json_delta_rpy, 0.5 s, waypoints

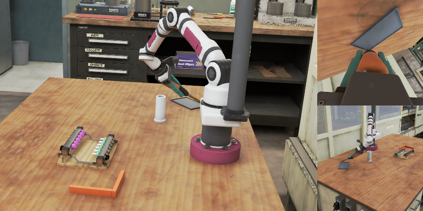R 123 -482 77, -62 -36 -70, 1 -90 44, 32. Camera 150 1472 652, 3 -95 -31, -100 -5 5

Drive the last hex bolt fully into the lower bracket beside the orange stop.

{"arm": {"position": {"x": 0.1, "y": 2.2, "z": -18.7}, "rotation": {"roll": -1.2, "pitch": 3.9, "yaw": -0.2}, "grip": 0.00}}
